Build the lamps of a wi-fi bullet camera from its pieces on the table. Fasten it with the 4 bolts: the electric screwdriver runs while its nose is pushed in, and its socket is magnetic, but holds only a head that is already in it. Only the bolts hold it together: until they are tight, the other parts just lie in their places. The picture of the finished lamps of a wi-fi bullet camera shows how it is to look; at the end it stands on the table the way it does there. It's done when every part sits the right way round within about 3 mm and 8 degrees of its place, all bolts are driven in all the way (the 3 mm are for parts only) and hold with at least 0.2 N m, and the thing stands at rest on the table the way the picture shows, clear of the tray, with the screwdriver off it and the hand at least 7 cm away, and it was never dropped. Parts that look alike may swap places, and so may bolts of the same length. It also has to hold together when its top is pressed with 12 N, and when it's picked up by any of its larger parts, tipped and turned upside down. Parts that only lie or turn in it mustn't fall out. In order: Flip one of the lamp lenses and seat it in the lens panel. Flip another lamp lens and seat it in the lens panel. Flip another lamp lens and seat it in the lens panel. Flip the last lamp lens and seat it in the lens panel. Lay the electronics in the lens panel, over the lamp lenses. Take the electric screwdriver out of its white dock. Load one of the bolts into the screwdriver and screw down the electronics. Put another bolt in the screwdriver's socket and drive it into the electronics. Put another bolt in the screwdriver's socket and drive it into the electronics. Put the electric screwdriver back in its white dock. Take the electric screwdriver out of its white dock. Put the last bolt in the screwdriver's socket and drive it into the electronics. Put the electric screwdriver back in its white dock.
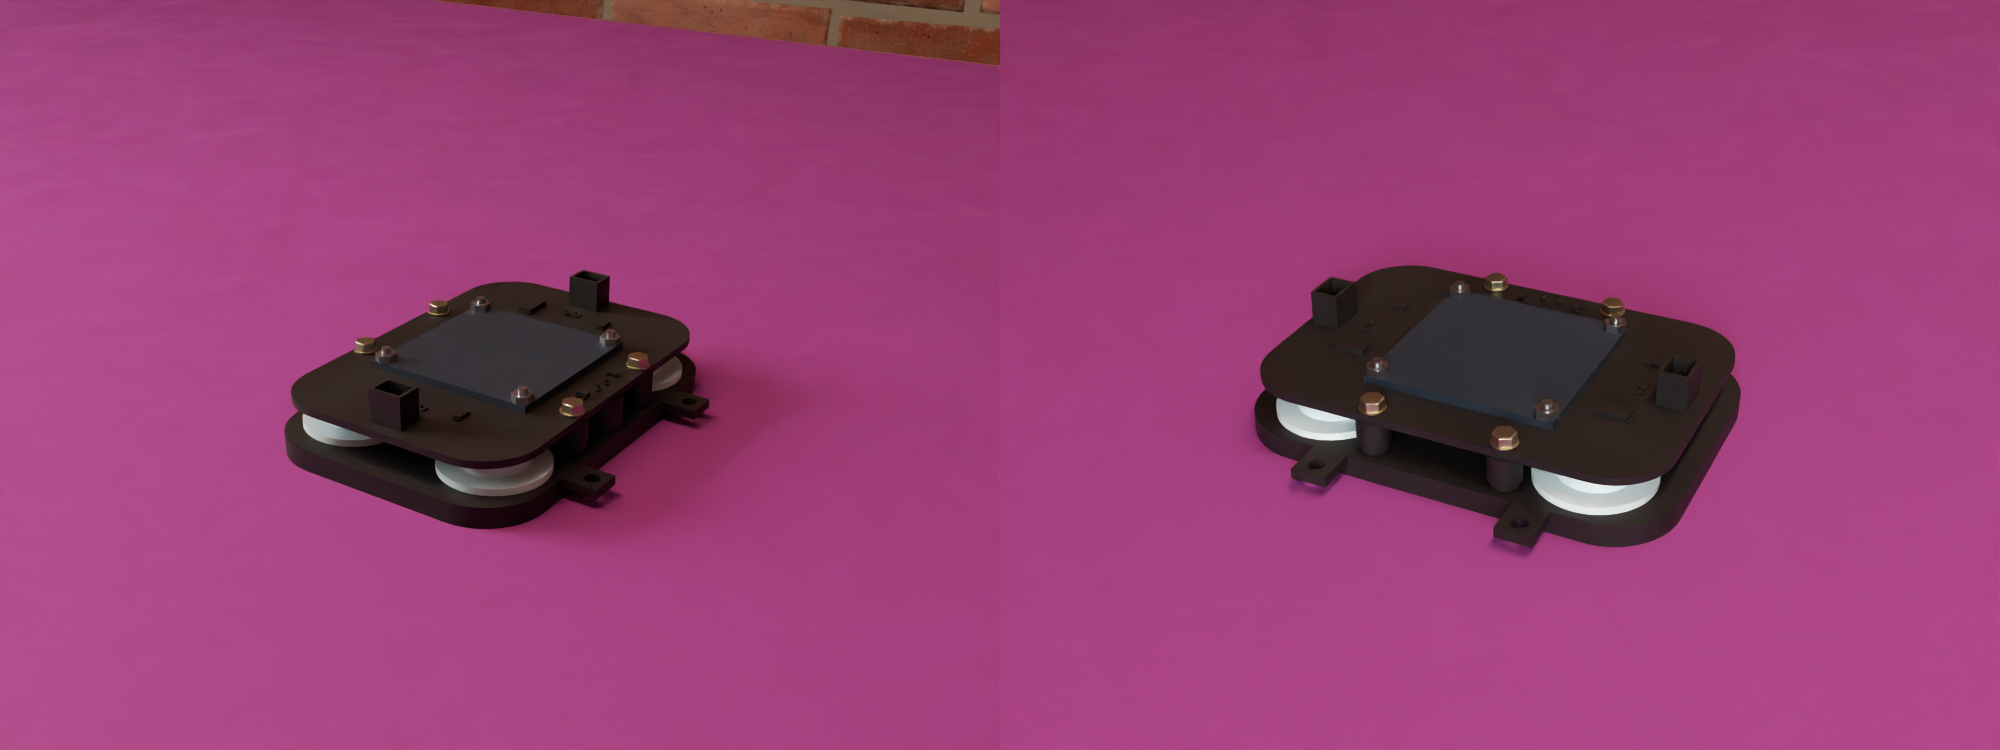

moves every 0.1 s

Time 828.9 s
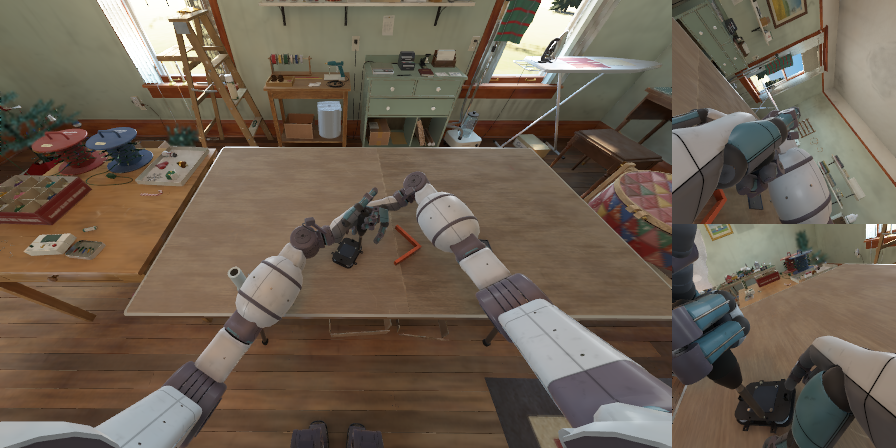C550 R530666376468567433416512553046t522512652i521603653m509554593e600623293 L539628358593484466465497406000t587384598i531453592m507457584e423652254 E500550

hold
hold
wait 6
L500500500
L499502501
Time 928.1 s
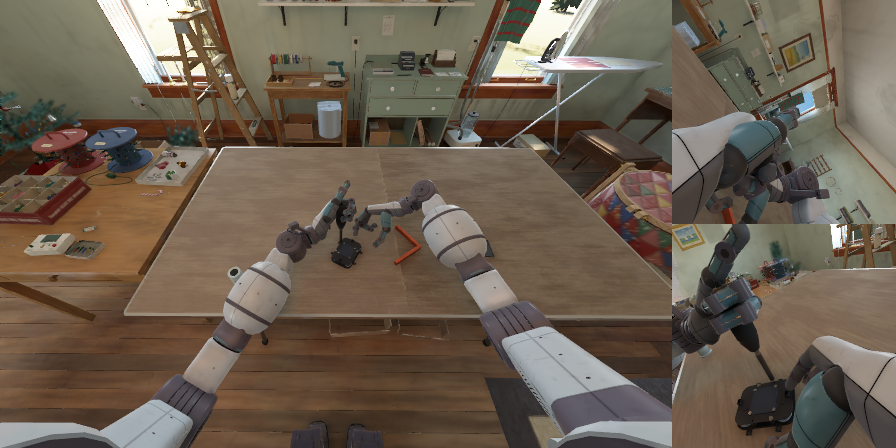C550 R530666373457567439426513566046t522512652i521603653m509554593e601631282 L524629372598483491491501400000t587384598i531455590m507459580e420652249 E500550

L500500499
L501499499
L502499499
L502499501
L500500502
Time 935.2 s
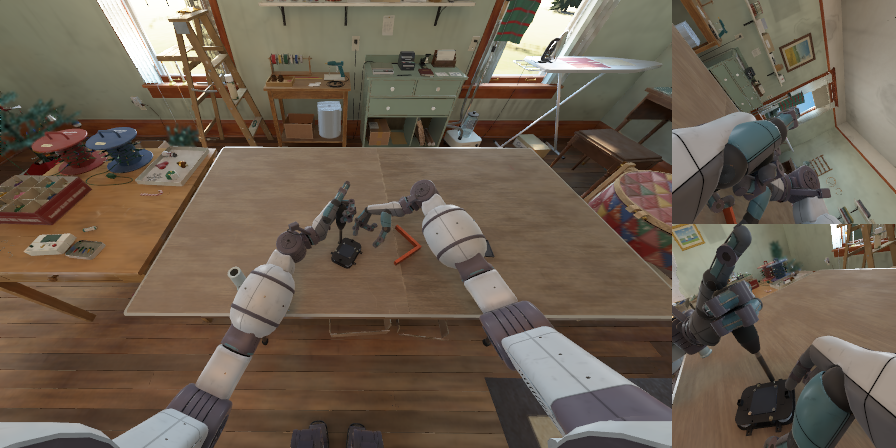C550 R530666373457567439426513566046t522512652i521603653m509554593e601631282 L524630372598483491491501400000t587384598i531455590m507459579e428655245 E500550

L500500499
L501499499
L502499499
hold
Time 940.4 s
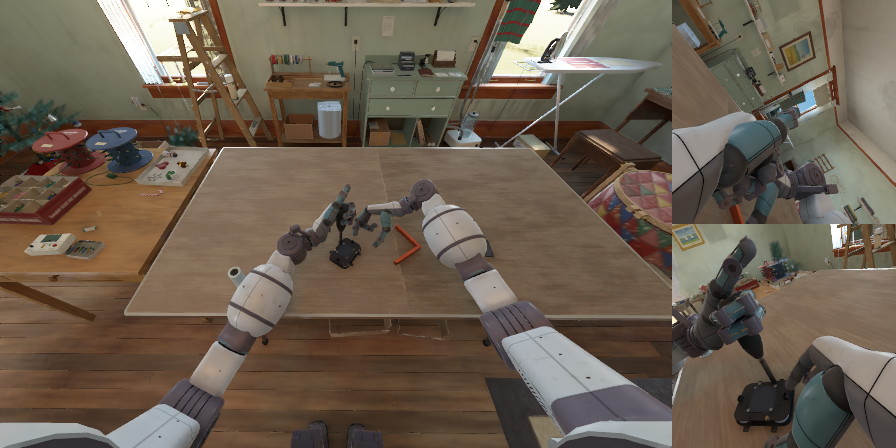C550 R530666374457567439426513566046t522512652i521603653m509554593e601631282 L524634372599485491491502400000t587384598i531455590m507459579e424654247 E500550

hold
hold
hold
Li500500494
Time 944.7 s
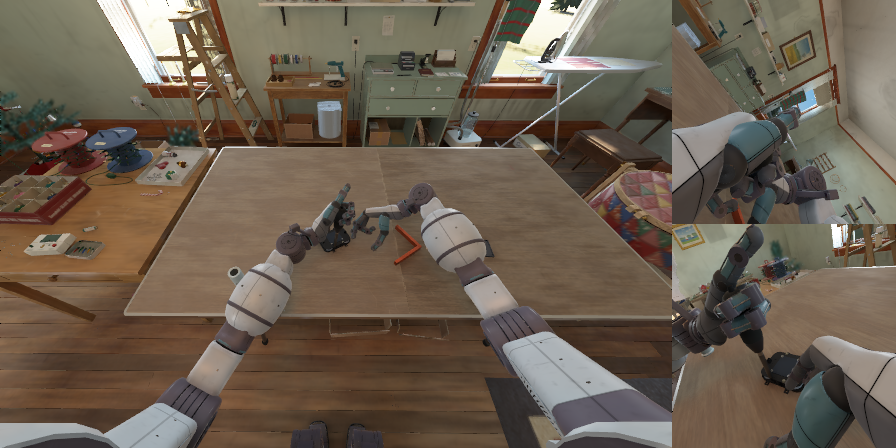C550 R527667370457567439426513566046t522512652i521603653m509554593e601633279 L524633372599486491491501400000t587384598i530456590m507462576e422653247 E500550

R488506482
R489505484
R493504489
R496504493
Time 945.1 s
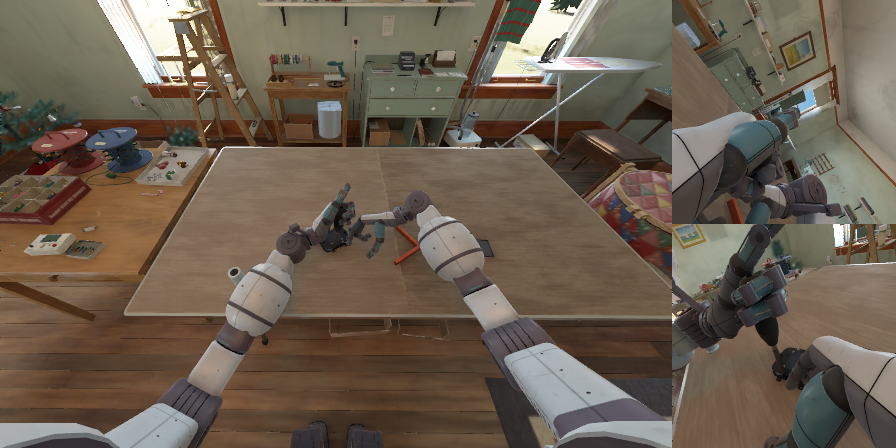C550 R523669364457567440426513566046t522512652i521603653m509554593e601636274 L524633372599486491491501400000t587384598i530456590m507462575e423653247 E500550

hold
hold
hold
hold
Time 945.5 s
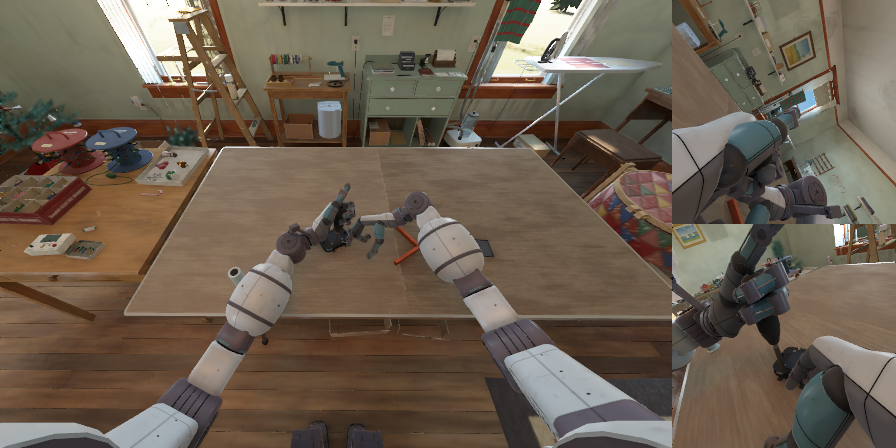C550 R523670363457567439426513566046t522512652i521603653m509554593e601636274 L524633372599486491491501400000t587384598i530456590m507462575e423653247 E500550

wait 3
L501500500
L501499500
hold
hold
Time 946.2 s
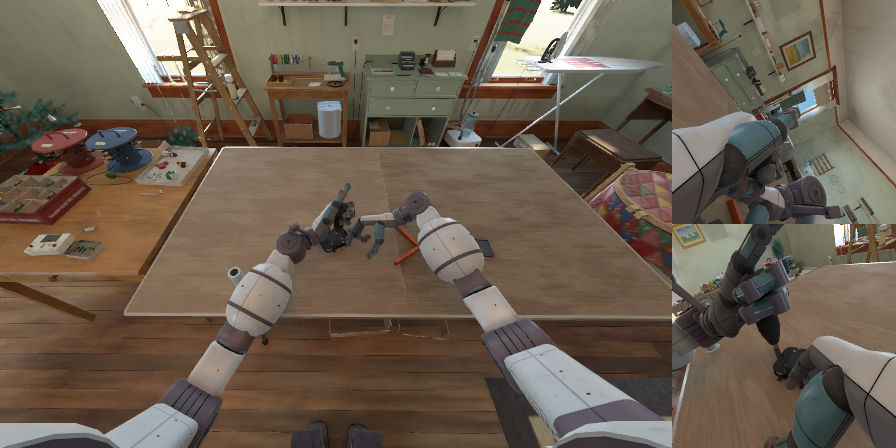C550 R523670363457567439426513566046t522512652i521603653m509554593e601636273 L524632372598485491491501400000t587384598i530456590m507462575e423653247 E500550

hold
hold
hold
hold
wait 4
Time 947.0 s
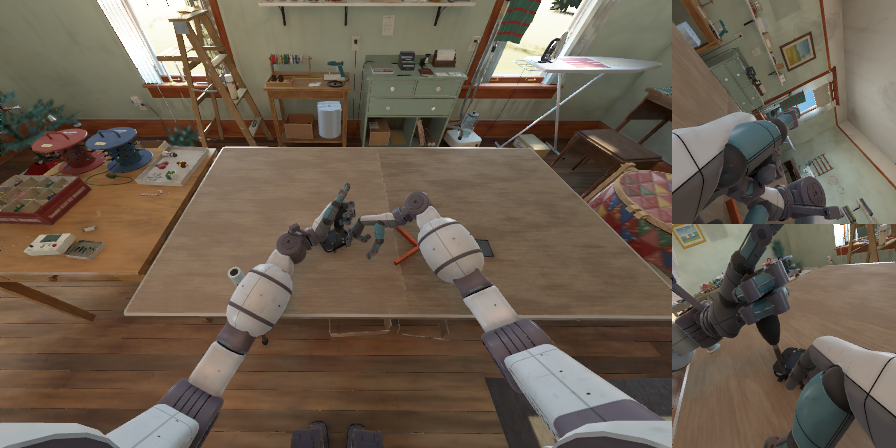C550 R523670363457567439426513566046t522512652i521603653m509554593e601636274 L524632372598485491491501400000t587384598i530456590m507462575e423654247 E500550

hold
hold
R500502500
R500503500
R500504500
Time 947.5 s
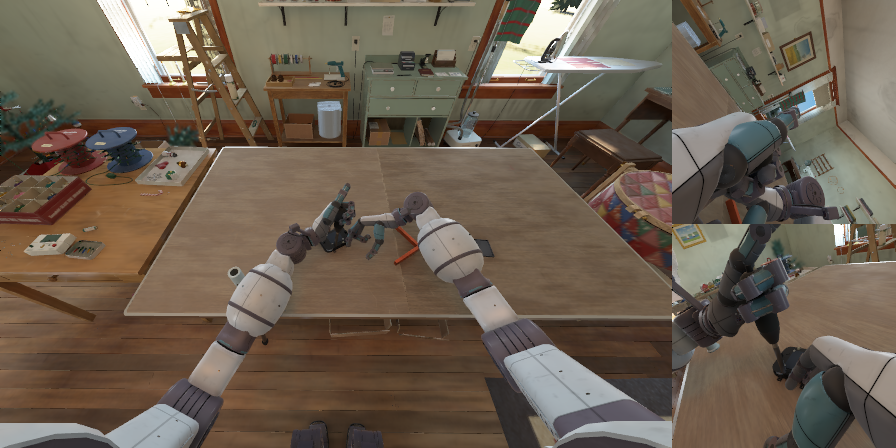C550 R523670363457567439426513566046t522512652i521603653m509554593e601636273 L524632372598485491491501400000t587384598i530456590m507462575e423654247 E500550

R500504500
R500504500
R500504500
R500504500
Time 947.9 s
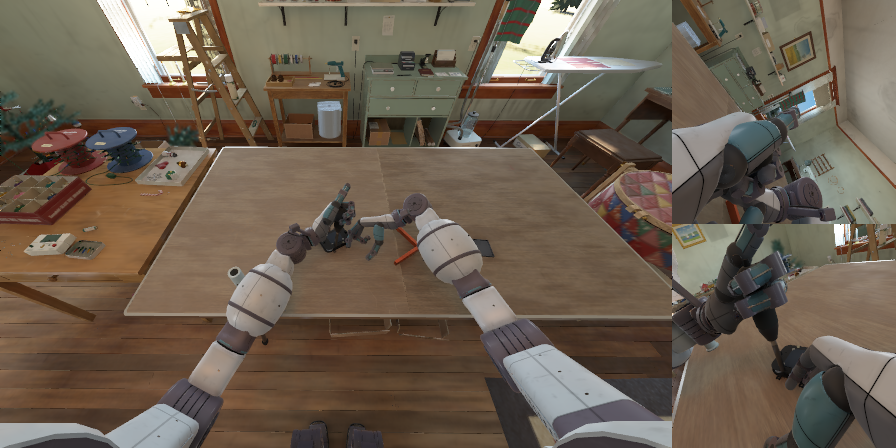C550 R523672363457567439426513566046t522512652i521603653m509554593e601637273 L524632372598485491491501400000t587384598i530456590m507462575e423654247 E500550

R500504499
R500503499
R500503500
R501504501
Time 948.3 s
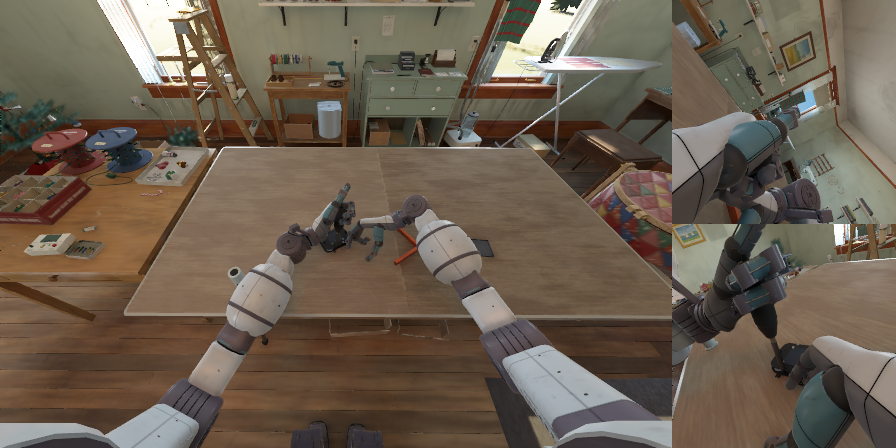C550 R523674363457567439426513566046t522512652i521603653m509554593e600637273 L524632372598485491491501400000t587384598i530456590m507462575e423654247 E500550

R500504500
R500504500
R500503500
R500502500
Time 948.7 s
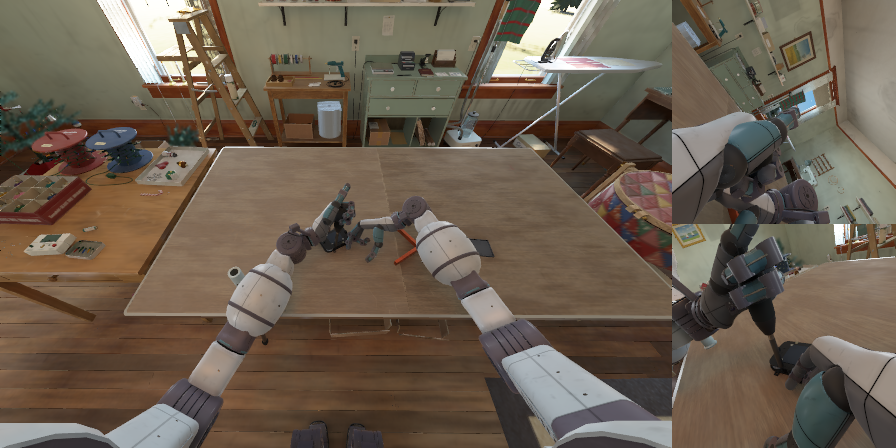C550 R523675363457567439426513566046t522512652i521603653m509554593e600637273 L524632372598485491491501400000t587384598i530456590m507462575e423654247 E500550

hold
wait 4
R500502500
R500504500
R500504500
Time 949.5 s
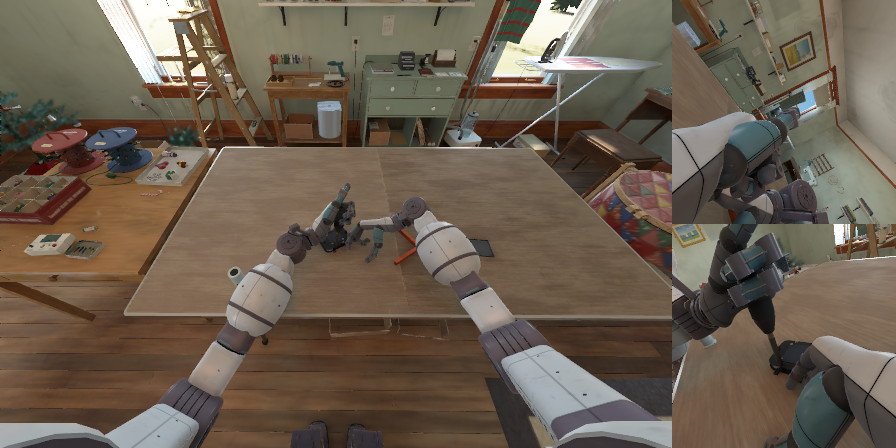C550 R523676363457567439426513566046t522512652i521603653m509554593e600637273 L524632372598485491491501400000t587384598i530456590m507462575e423654247 E500550

R500504500
R500504500
R500504500
R500504499
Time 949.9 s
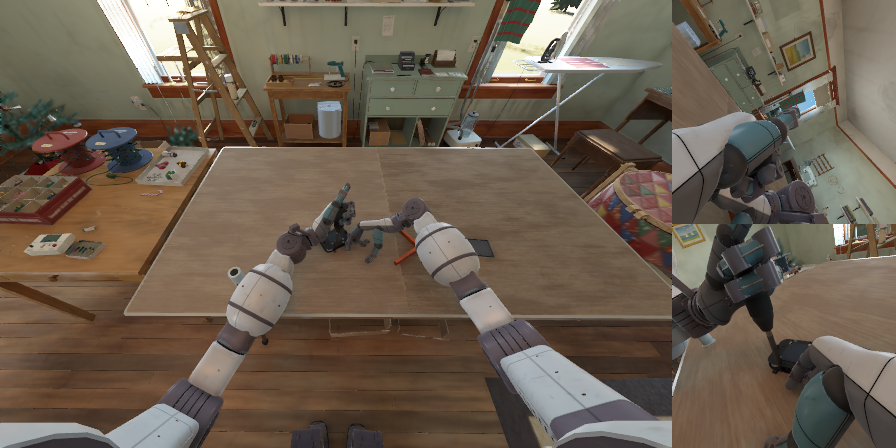C550 R523677364457567440426512567046t522512652i522603653m509554593e599637273 L524632372598485491491501400000t587384598i530456590m507462575e423654247 E500550

Li501499494
hold
hold
R500503499
hold
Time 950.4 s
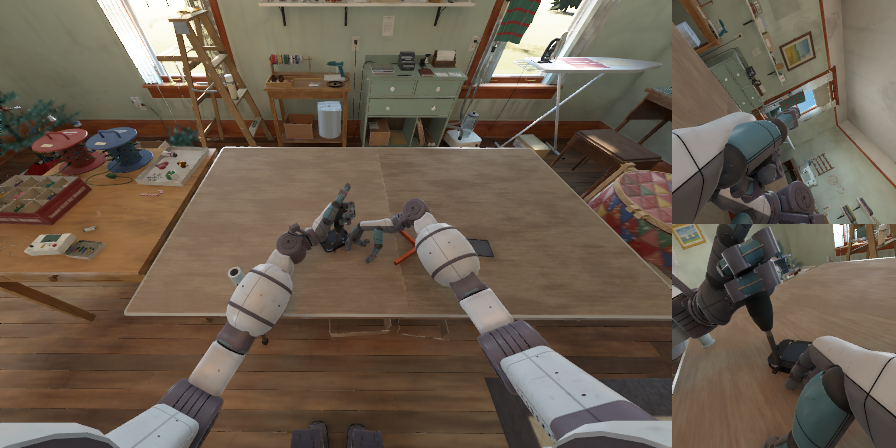C550 R523677364456567440426512567046t522512652i522602653m509554593e599638273 L524632372598485491491501400000t587384598i531457589m507462575e423654247 E500550

Ri498502501e495503499
hold
hold
hold
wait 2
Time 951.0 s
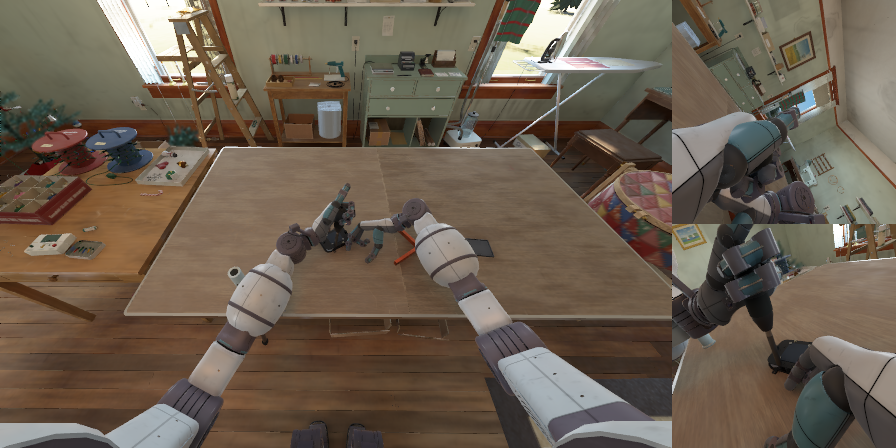C550 R523677364456567440426511567046t522512652i522602653m509554593e598638273 L524632372598485491491501400000t587384598i531457589m507462575e423654247 E500550

Ri497503499
hold
hold
hold
Ri498503500
hold
hold
Ri498504500
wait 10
Ri498505500
Ri497505500
hold
hold
hold
hold
hold
hold
hold
hold
Ri498505500
hold
hold
hold
hold
hold
hold
hold
Ri498506500
hold
hold
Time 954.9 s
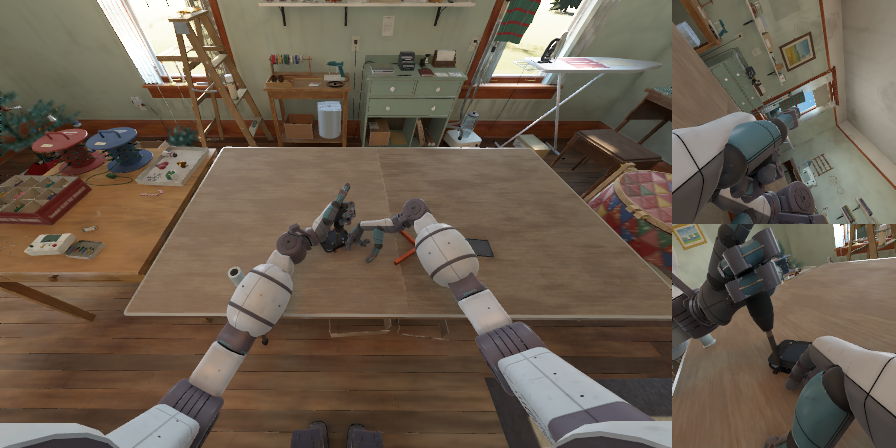C550 R523677364456567440426511567046t522512652i522603653m509554593e598638273 L524632372598484491491501400000t587384598i531457589m507462575e424654247 E500550

hold
hold
hold
hold
Ri497506499
hold
hold
hold
hold
hold
Ri497505500
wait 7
Ri498506500
hold
hold
hold
hold
hold
hold
Ri498505501
hold
hold
hold
Ri497506499
hold
Rt499500501
hold
hold
hold
hold
hold
Ri498506499
hold
hold
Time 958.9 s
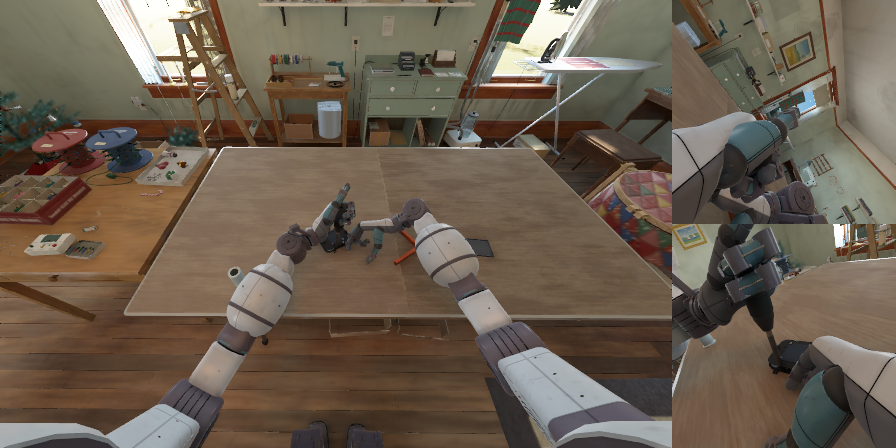C550 R523677364456567440426511566046t521512653i521603653m509554593e598638273 L524632372598484491491501400000t587384598i531457589m507462575e424654247 E500550

hold
hold
Ri497506500
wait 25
Ri498505500
hold
hold
hold
hold
hold
hold
hold
hold
hold
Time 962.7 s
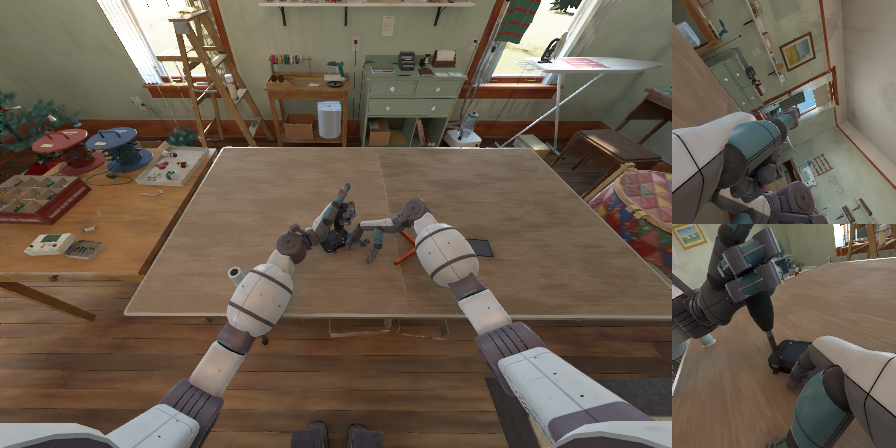C550 R523677364456567440426511567046t521512653i521603653m509554593e598638273 L524632372598484491491501400000t587384598i531457589m507462575e424654247 E500550

hold
hold
hold
Ri497506500
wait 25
Ri498506499
hold
hold
hold
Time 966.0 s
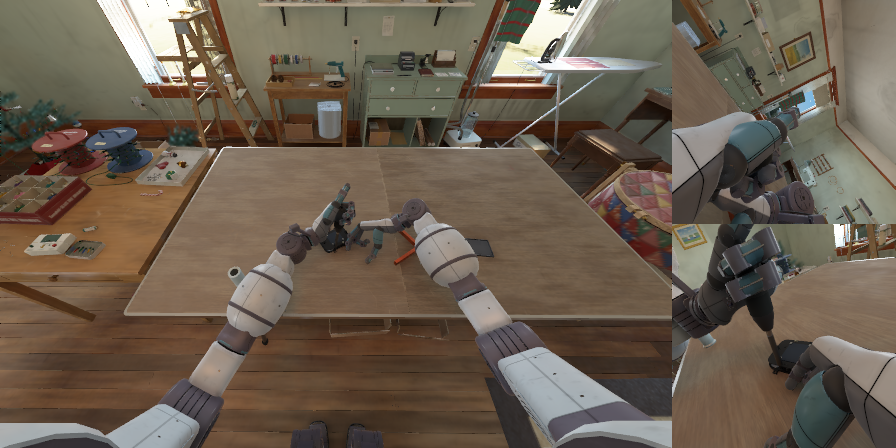C550 R523677364456567440426511566046t520512653i521603653m509554593e598638273 L524632372598484491491501400000t587384598i531457589m507462575e424654247 E500550

hold
hold
Ri498505500
hold
hold
Ri497505501
hold
hold
hold
hold
hold
Ri498506499
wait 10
Ri497506499
hold
